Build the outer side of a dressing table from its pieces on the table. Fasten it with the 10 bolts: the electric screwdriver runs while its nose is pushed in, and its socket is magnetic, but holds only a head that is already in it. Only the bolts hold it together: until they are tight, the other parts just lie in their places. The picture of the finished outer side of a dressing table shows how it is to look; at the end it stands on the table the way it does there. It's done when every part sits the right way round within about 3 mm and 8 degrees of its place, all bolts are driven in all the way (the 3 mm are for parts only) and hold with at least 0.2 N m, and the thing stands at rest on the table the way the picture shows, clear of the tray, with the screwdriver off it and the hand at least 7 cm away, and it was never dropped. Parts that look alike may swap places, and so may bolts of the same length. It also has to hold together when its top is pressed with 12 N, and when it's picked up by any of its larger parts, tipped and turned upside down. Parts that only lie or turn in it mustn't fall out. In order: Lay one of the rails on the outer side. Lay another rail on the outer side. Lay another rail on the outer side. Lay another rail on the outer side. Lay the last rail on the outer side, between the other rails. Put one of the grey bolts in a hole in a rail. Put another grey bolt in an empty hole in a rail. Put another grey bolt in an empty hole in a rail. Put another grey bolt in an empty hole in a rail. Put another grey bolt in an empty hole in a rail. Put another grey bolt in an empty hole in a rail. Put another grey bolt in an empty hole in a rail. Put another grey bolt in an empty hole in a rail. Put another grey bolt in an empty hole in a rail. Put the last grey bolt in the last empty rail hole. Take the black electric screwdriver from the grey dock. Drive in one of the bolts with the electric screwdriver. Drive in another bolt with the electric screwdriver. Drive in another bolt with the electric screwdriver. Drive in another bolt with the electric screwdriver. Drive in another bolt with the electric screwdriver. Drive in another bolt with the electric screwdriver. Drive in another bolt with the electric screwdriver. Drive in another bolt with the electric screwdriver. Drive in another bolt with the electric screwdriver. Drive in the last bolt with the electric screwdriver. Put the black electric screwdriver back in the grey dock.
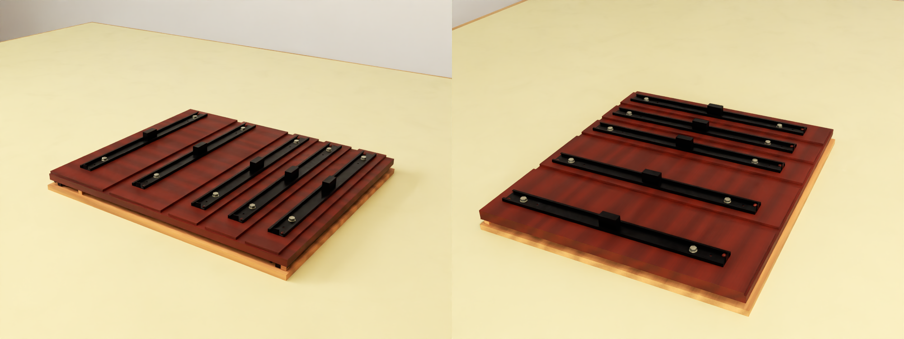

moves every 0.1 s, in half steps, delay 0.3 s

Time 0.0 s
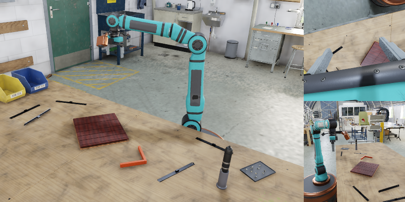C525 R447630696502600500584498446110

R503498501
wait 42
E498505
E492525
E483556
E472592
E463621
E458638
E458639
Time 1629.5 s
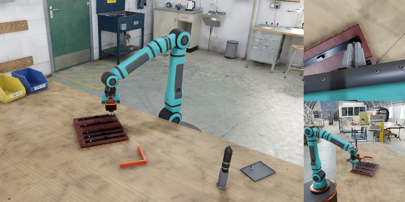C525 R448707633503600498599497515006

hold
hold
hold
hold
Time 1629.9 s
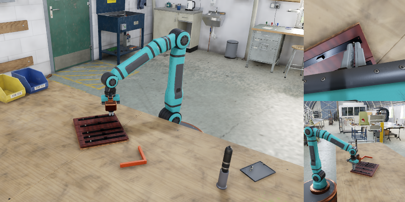C525 R447708633503600498599497515006

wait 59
R502500500
R502502500
hold
R502502502
R502502502
R502502502500498500500
R502500500500488500500
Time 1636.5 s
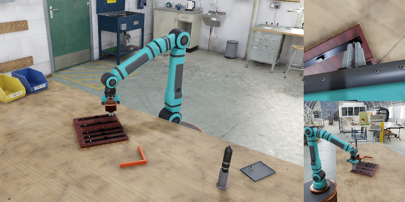C525 R447708633503600498599497515006

R504500501500472500500
R506500501502444500500
R508500502502418500500
R507500504502410501500
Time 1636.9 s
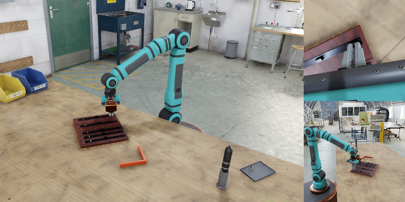C525 R447709633503600499598497519006

R506500505500416500500
R506498506500424500500
R505498507502428501500
R504498504503430500500
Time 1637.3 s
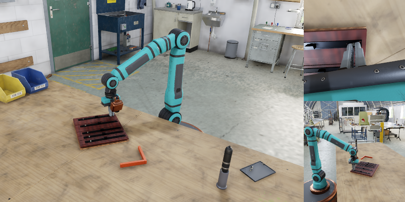C525 R448709633503600500584497554006

R504500505503430500500
R502500503503432501500
R502500504500430500500
R501500504501420502500
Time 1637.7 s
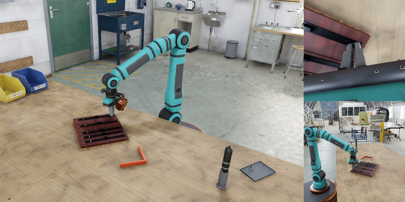C525 R449709634503600502549497587006

R501498504502408501500
R501498504502414502500
R502500504502432500500
R502500502500468500500
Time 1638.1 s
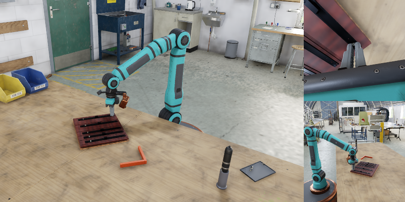C525 R449709634502600503507497600006

R501502502500504500500
R502502499500542500500
R501502498498572499500
R501502496498596500500
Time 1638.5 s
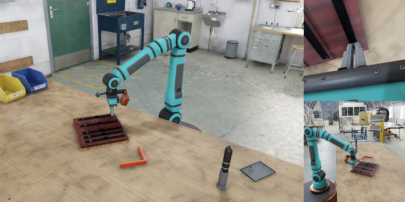C525 R449709635501600504472497596006

R500502496496610500500
R500504496498618498500
R500504498498622498500
R497504499497624499500
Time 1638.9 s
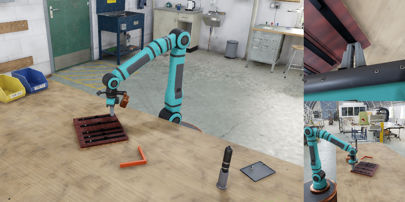C525 R449709634502600503512497599006

R496502498497624499500
R496502498499624499500
R496504499498624499500
R495504502498624499500
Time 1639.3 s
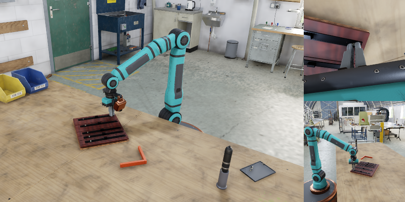C525 R448709633504600501573497568006

R495504503498622499500
R494504503498622500500
R494504504498622500500
R495502505498624500500
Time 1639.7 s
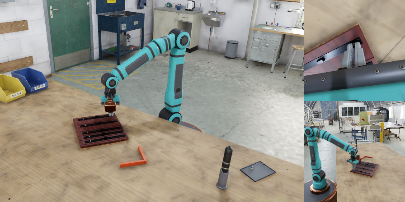C525 R447709633503600498600497503006

R496502506497624499500
R497502507499624498500
R498502507499624499500
R500502507498624499500
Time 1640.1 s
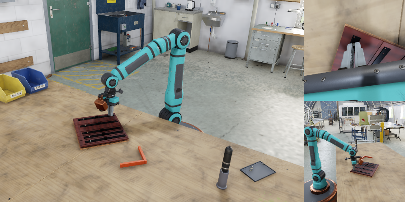C525 R446709633501600496578497438006

R500502509498624499500
R502502509498624499500
R503502508500622498500
R505502508500622498500
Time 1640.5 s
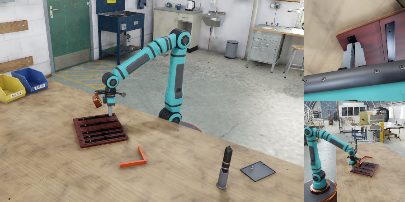C525 R446709634498600496518496402006

R505502509499622498500
R508502507499624498500
R509502509499624498500
R510502507499624499500
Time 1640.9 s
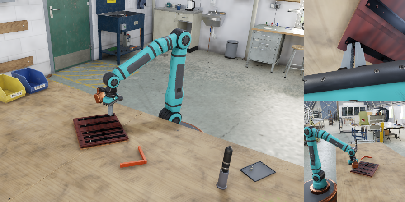C525 R446709635497600498449497414006

R508502506498624499500
R509502504499624497500
R508502502499622496500
R508502500498616496500
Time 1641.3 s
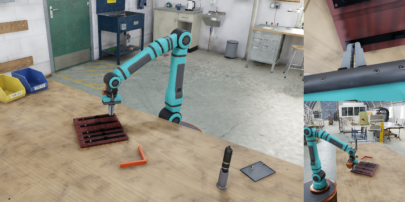C525 R447709636496600501405496468006

R506500499500608498500
R506500500499588498500
R504500500500566500500
R503500501499540498500
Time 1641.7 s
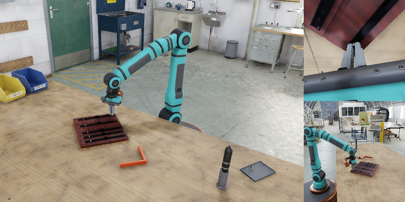C525 R448709636498600503407497536006

R503500500
hold
hold
hold
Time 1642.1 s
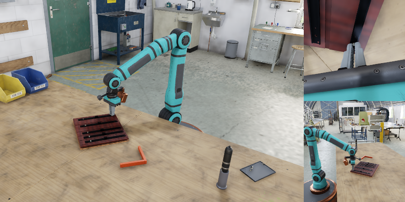C525 R448709636499600504426497567006

hold
hold
hold
hold
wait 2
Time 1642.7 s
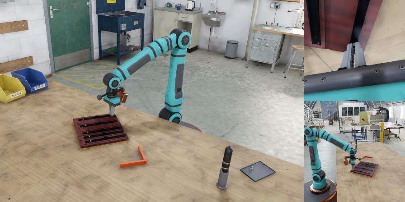C525 R448709636499600504426497568006

hold
hold
hold
hold
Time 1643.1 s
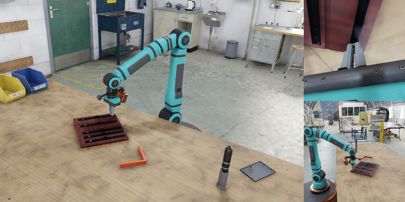C525 R448709636499600504426497568006

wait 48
R501498501
R501498501500502500509
hold
R501498501501502501514
R503498500501500501503
R503498500500500500497
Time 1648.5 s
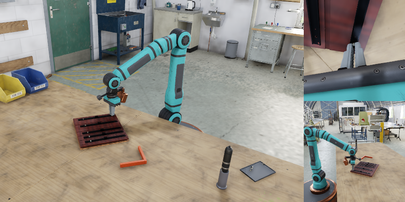C525 R448709636500600504427497568006

hold
R501496501499500501507
hold
hold
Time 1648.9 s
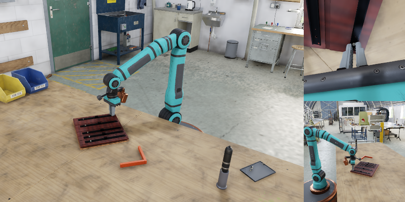C525 R448709636499600504427496568009

R500498500500500500500
hold
hold
hold
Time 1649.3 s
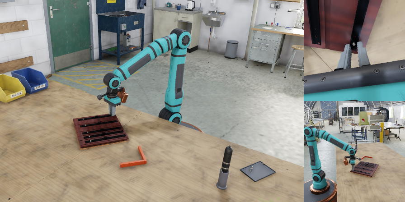C525 R448709636499600504427496568016

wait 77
R503496500
R507478499500498500500
R513458496500490500500
R537452482501468499500
R564460464506444497500
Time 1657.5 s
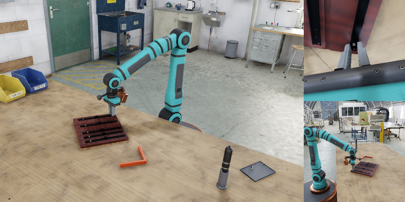C525 R448709636499600504427497568016

R588478446507426496500
R599488440509418499500
R602494437508416498500
R602496436508414499500
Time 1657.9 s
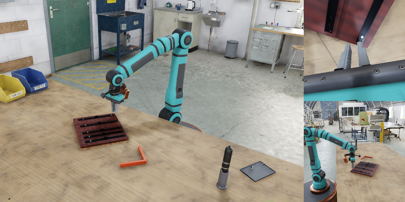C525 R453702633499600505417497556016

R600498435508414500500
R600502437508414501500
R599504438508416502500
R600504438508416501500
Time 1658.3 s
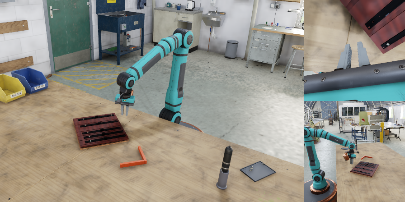C525 R471701621496599510400496505016

R599502436508414502500
R598500435508414506500
R598500434508414507500
R595500434507414508500
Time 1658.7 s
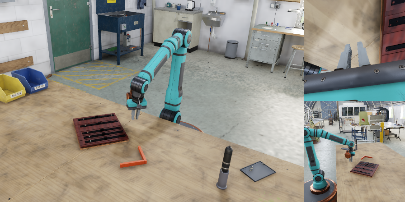C525 R488702611490599511410496456016

R594498433504414507500
R595498433503416508500
R599498431502416508500
R601500431501416508500
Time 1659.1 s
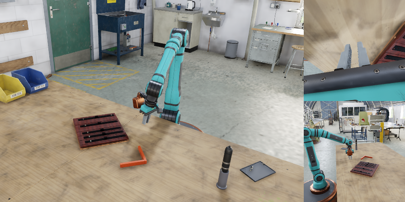C525 R504702599480598509443496418016

R599500428500414508500
R599498426500414510500
R599496426500414510500
R603496429499414510500
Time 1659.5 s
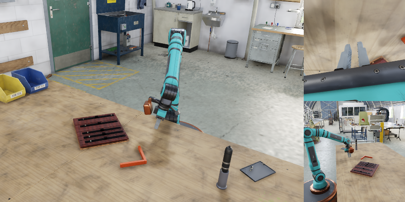C525 R520702588473596500489497401016

R603496430496414507500
R603496430495414507500
R603498429495416506500
R603500429493416507500
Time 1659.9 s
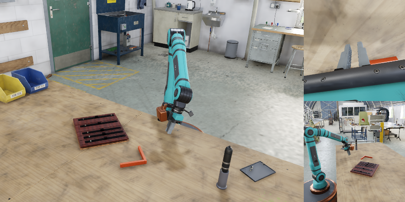C525 R536701575471595487539499408016

R602500429492414506500
R600498432491414505500
R599496432491414504500
R600494433490414503500
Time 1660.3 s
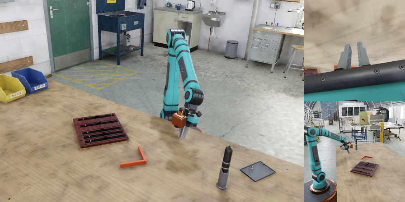C525 R553702563478593472578500438016

R602496435490414502500
R607500437490414500500
R610500437490414499500
R612496437490414500500
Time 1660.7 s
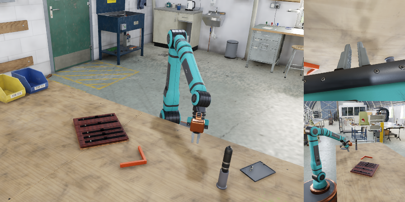C525 R570701551493592461599501484016

R611494439490414498500
R610494438491414495500
R608494438492414494500
R607494438494414494500
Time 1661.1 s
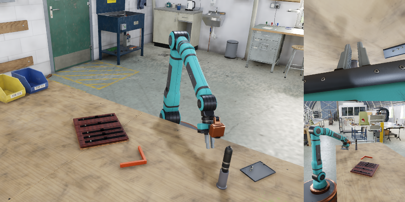C525 R589702541514590458594501534016

R607494442495414493500
R608494444496414493500
R607498446496414491500
R605502451497414490500
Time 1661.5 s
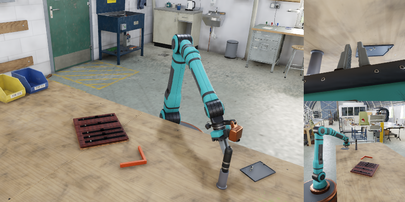C525 R608701530535588468565501576016

R597508453498420490500
R583514456500428492500
R558524467499450494500
R529532481500472496500
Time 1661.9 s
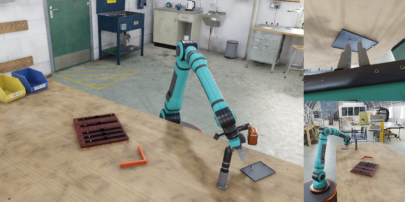C525 R626701521550586488521501598016

R510532494
R500524500
R498516500
R498508500
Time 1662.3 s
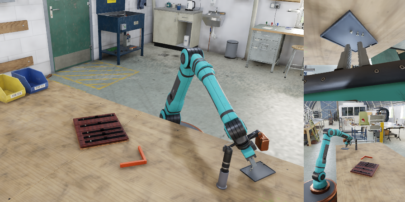C525 R636705516554584503493501600016

hold
R500500502
hold
hold
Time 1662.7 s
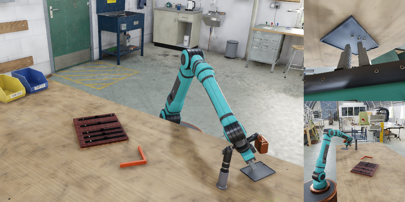C525 R636709516555584503492501600016

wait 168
R498500502500500500503
R492508501502502500500
R488518501502502500497
R490522501
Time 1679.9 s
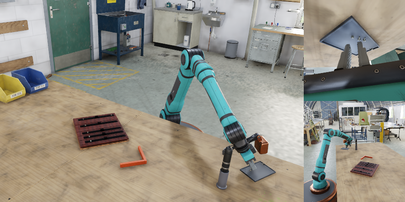C525 R636709516555584503493501600016

R496518502
R500510502
R500502502
hold
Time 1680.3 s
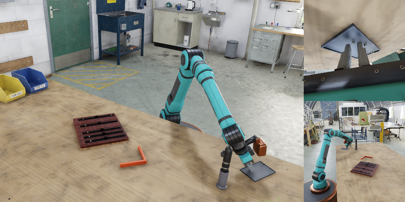C525 R634712516555584504493500600015

R500498502500500502497
hold
R500498502500500500497
hold
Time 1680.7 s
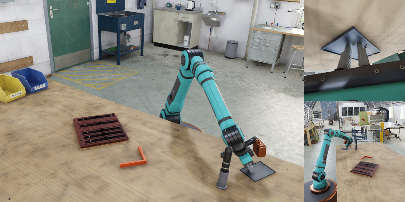C525 R634713516555584504493500600012

R500498502500500500497
hold
hold
hold
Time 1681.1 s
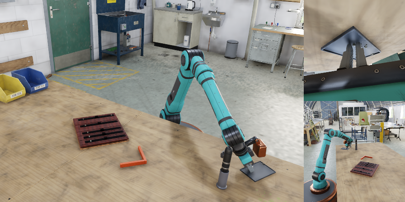C525 R634713516555584504493500600009

hold
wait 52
R500496502500502500500
R502488502500510500500
R506480500500522502500
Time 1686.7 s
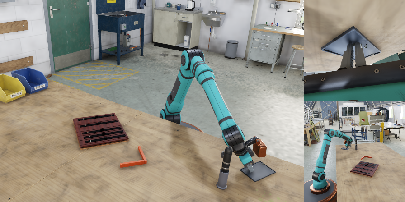C525 R634713516554584504493500600007

R512478501502542508500
R518482500502562512500
R522490501505578514500
R524494501504584514500
